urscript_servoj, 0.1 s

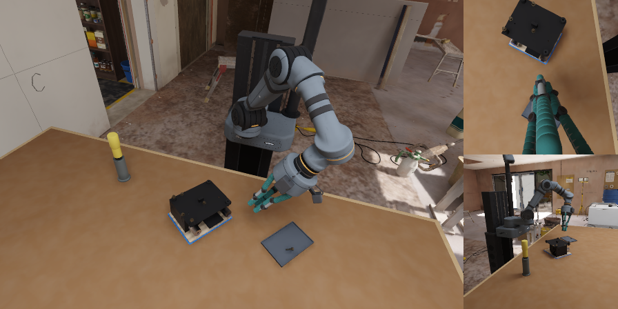R joints -5 -35 28 97 -50 90 78, 510 113 135, 2 -48 -88, -82 -51 27, 14. Torso joints 642. Base. Camera 998 124 704, -76 -16 -63, -26 96 8
servoj([-0.0805, -0.6163, 0.4888, 1.6845, -0.8663, 1.5719, 1.3576])
rq_move(226)
set_torso([0.642])
set_base([0.000, 0.000, 0.0000])

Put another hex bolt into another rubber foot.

servoj([-0.1011, -0.6327, 0.4989, 1.7701, -0.9983, 1.6510, 1.4342])
rq_move(236)
